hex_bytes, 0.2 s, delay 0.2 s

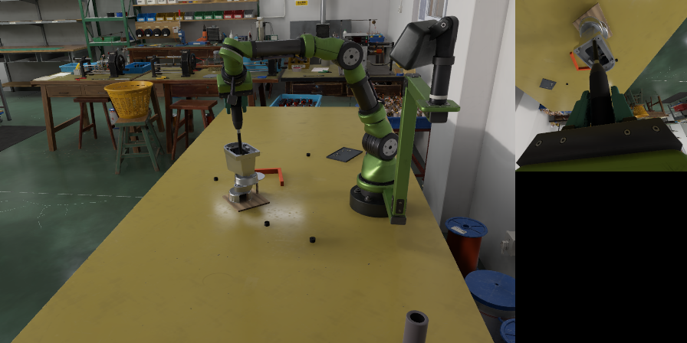R -76 304 1210, -4 82 58, -99 4 -13, 37. Camera 648, -1 39 92, 100 4 0

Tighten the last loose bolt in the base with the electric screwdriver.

81A801826800800800B61
